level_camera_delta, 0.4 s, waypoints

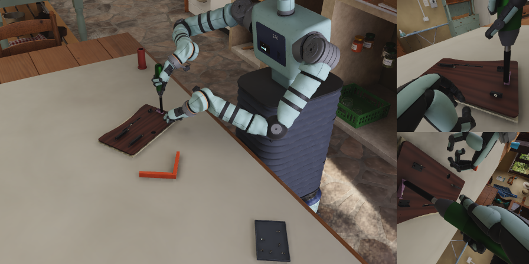R -196 839 1483, -85 49 19, -11 17 -98, 0, tips 57 79 66, 17 29 71, 4 21 56. L -101 962 1381, -14 86 49, 96 -1 29, 4, tips 15 -27 90, 15 -51 92, 6 -36 62. Base. Camera 1003, 0 59 80, 100 0 0

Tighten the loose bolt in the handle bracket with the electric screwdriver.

R500504500500500500500t497500502i500498493m500504494 L500500500500500500499t500500500i500500500m500500500
